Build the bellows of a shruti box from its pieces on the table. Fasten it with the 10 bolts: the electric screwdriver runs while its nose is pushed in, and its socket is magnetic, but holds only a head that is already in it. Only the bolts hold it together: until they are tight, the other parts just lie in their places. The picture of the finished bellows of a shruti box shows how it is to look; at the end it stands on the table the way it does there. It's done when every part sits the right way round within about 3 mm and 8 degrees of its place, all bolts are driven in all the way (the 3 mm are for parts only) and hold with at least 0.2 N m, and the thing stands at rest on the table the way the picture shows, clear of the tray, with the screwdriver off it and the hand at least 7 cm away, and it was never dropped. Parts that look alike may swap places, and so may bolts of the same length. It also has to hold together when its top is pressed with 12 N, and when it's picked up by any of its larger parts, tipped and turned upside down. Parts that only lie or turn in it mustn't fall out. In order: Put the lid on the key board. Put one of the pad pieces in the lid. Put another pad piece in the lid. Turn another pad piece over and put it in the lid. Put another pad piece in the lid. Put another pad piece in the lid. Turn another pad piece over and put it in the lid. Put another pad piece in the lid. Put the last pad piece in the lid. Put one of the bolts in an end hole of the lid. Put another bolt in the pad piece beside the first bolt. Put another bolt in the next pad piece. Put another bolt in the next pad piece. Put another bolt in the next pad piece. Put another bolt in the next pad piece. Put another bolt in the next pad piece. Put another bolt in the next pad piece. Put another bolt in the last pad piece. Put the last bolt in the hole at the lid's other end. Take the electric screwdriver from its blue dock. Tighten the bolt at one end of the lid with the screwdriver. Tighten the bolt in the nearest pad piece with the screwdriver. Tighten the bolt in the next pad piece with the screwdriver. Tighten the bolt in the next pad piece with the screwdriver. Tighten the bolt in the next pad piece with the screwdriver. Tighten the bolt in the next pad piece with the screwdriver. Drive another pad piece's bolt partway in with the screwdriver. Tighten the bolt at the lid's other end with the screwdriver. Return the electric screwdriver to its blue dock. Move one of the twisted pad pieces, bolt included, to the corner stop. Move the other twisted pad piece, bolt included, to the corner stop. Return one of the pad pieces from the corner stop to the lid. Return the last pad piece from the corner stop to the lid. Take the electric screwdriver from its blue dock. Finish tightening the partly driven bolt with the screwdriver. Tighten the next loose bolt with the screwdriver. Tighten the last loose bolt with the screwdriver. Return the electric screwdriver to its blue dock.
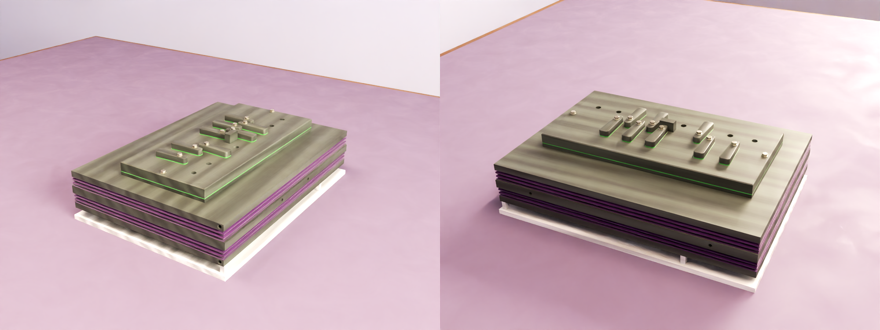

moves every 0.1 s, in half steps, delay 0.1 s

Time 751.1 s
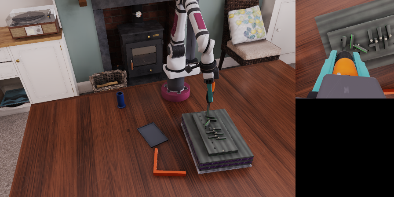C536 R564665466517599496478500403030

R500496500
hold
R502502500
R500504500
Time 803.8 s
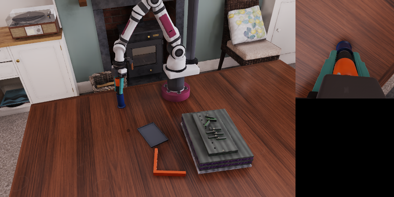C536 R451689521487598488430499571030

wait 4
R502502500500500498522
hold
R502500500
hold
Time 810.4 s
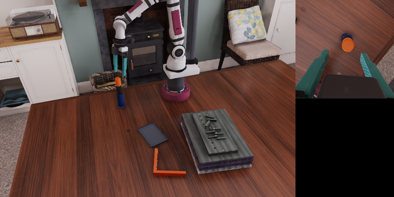C536 R458659520492599488438504579062

R555490435502546475503
R563492423504552473500
R569498421506554473500
R573504424510556472495
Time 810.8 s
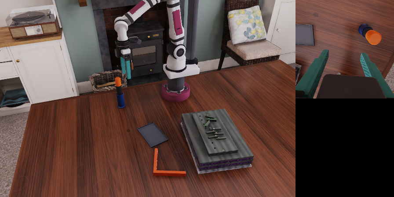C536 R469657507504600492467509594065

R576508429514554475494
R581510433519554479500
R581510437522554482500
R582512439524554486500
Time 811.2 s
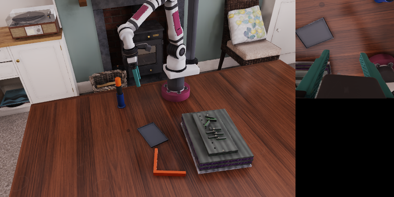C536 R486659492518598501509497600059

R582514441527552490500
R582516443531552491500
R585518446532552497497
R587522450533550501507
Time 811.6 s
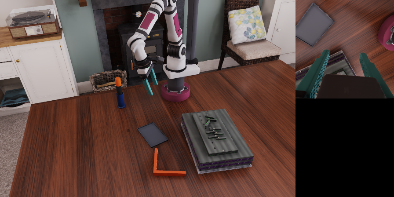C536 R506663479526595517549471582059

R590524454535550505500
R592524455536550509500
R593526459535548515500
R592528466535546519500
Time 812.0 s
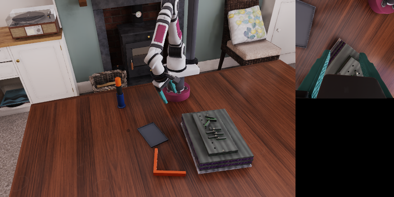C536 R525668469527590533576459549056

R592528469536546521500
R595528473534546525503
R596528477535544531497
R596528479534544535500
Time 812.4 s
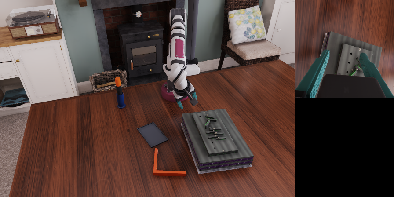C536 R543673465524585547593466515059

R588532480530540536500
R578536484525534533500
R563536490518526527500
R544532497511518519500
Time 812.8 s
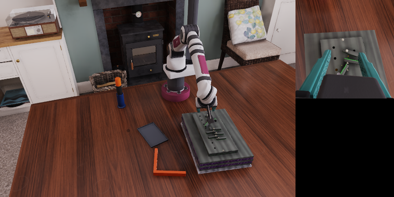C536 R563680461515578561598495482053

R526526500505512509500
R510518500
R500510500500502500500
hold
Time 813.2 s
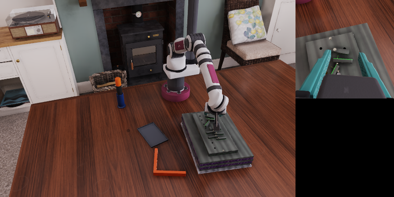C536 R566684461515577562597500477053

R500502498
hold
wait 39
R498502500
R498508500
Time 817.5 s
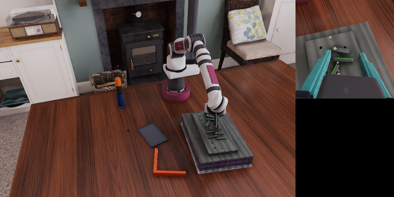C536 R566685461515577562597500477053

R500512500
R502516500
R502518500
R500516500
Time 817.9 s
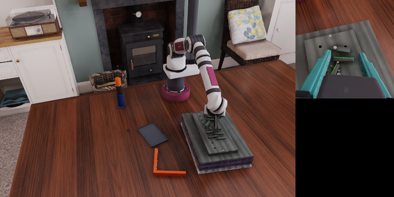C536 R566688461515577562597500477053

R500514500
R500512500
R500508500
R500504498
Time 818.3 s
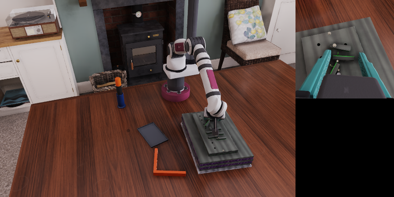C536 R566691461515577562597500477053

R500504500
R500502500
hold
hold
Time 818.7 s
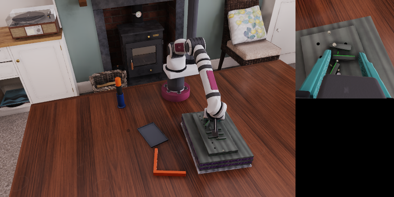C536 R566691461515577562597500477053

R500500500500500500496
hold
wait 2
R500500500500500500496
hold
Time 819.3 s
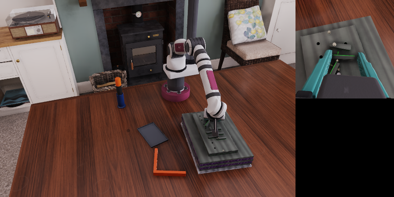C536 R566691461515577562597500477045

R500500500500500500496
hold
R500500500500500500496
hold
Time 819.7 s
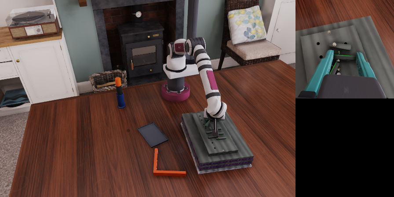C536 R566691461515577562597500477043

R500500500500500500496
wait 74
R500498500
R498494502
R498492502
R500488502
R500482502
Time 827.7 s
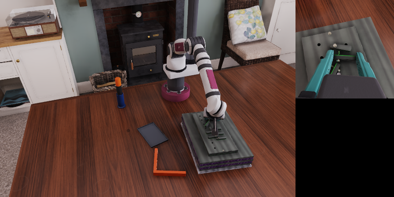C536 R566690461515577562597500477043

R501478504
R501476504
R502480502
R502486502
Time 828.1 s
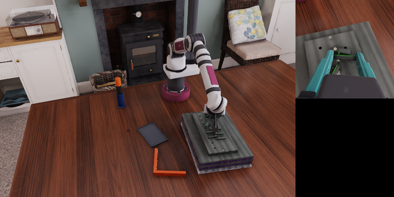C536 R566685462515577562597499477043

R500492502
hold
hold
hold
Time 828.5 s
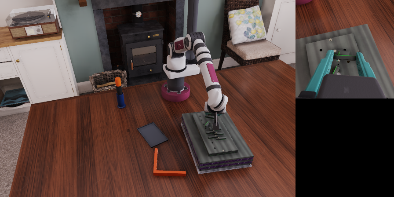C536 R566684462515577562597500477043

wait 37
R500498498
R491496497494500501500
R481494495488500502500
R462488492481498505500
R446482488469496507500
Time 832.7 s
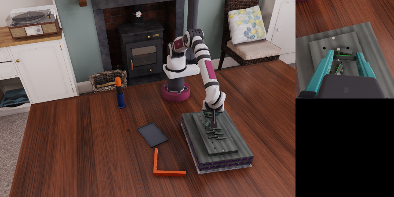C536 R562682461514582555597499477043

R427476485459496508500
R410472484451496512500
R401470489445496513500
R398470494445496513500
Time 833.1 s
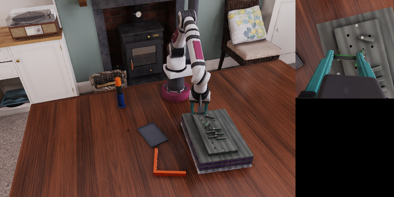C536 R541676458507598518598497481043

R398474492445496513500
R397478488447496512500
R400480479447496512500
R406482468449498512500
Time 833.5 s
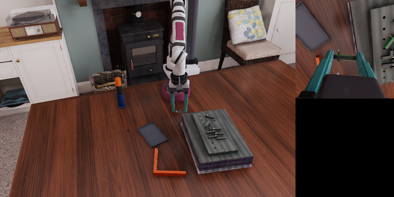C536 R522672455501599483599496484043

R416484456451498512500
R427484447455498511500
R442484442461498510500
R459486442467498509500
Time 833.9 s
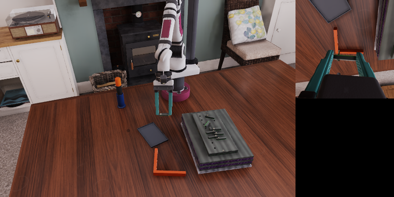C536 R506669444496588452599498487043

R471488446473498508500
R480488450477500506500
R487490455480500503500
R492490461484498502500
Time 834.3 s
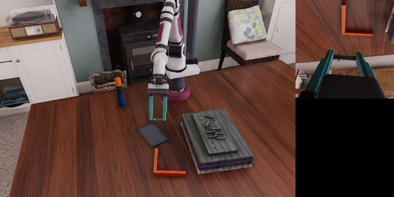C536 R501667433493578438599499487043

R492490463486498504500
R492490463488500504500
R494488460488500502500
R494488460486498502500
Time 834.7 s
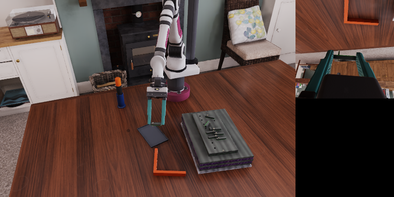C536 R500665424491571431599500488043

R494492460486498502500
R494498460488500502500
R495514468490500502500
R496532476490498502500
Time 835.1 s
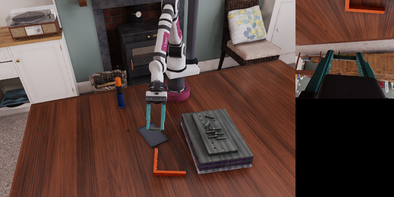C536 R499666417491566426599501488043

R496550486
R497564494
R498572498
R498576500
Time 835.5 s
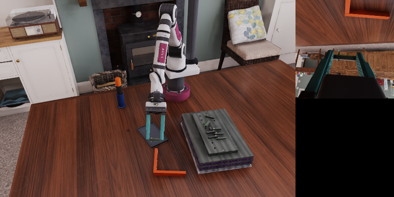C536 R498679415491564424599501489043

R500578500
R500574498
R500568500
R498558500
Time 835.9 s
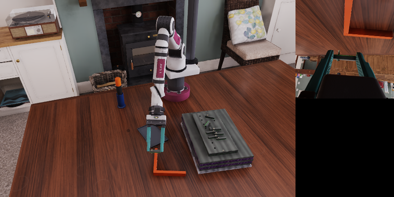C536 R498696415491564424599501489043

R498546500
R500534500
R502524502
R502514502
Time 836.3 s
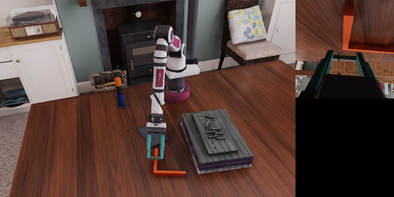C536 R498704415491564424599501489043

R502506502
hold
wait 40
R500502500
R500506500
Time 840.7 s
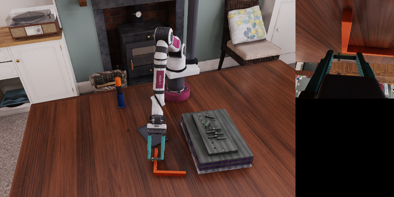C536 R498705415491564424599501489043

R500512500
R500514500
R500514502
R502512502
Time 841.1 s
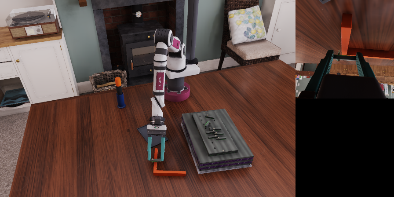C536 R498707415491564424599501489043

R502510502
R502506500
R500504500
R500504502
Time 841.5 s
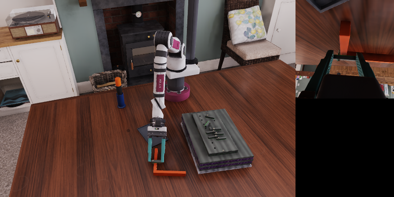C536 R498709415491564424599501489043

hold
R502502500
hold
R500500500
hold
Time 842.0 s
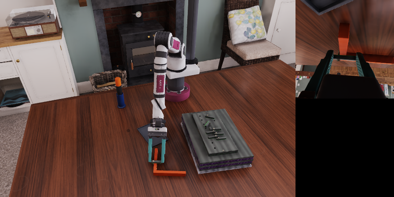C536 R498710416491564424599501489043

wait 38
R500500500500500500515
R500500500500500500507
hold
R500500500500502500496
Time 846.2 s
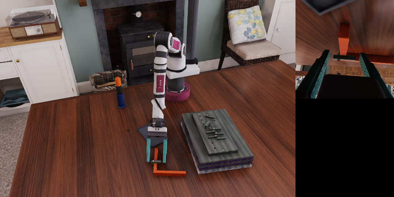C536 R498710416491564424599501489050

R500500500500500500505
hold
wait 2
R500498500
R500494502
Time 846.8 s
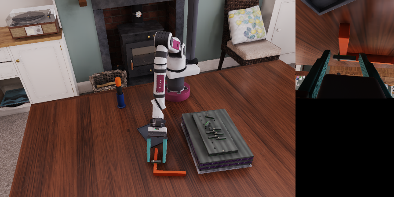C536 R498710416491564424599501489055

R501490504
R501484506
R501480508
R501478508
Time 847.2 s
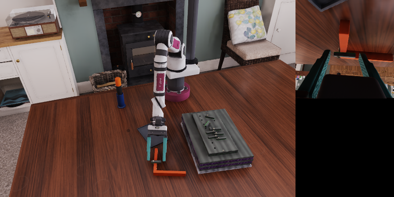C536 R499706417491564424599501489055

R501478508
R501484506
R500488502
hold
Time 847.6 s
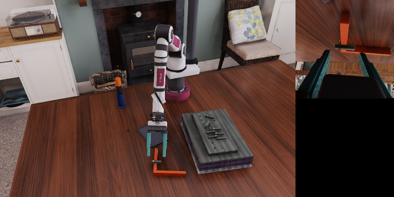C536 R499702418491564424599501489055

R500498500
hold
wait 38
R500494500
R500488500
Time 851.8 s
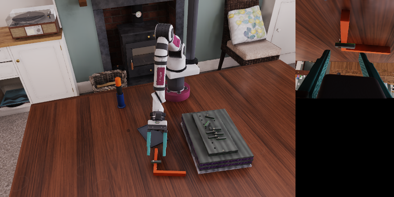C536 R499702418491564424599501489055

R505480503498496500500
R513474504498492498500
R523468507497482496500
R536462511497472496503
